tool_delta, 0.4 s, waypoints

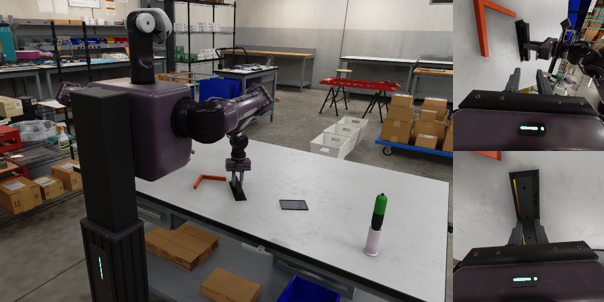R 64 681 1387, 0 100 -2, 99 1 15, 22. L -155 549 1402, 86 50 -12, 50 -86 -6, 32. Base. Camera 719, 1 35 94, 100 -2 0

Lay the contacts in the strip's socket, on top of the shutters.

R500500500500500500512 L500500500 B500500500
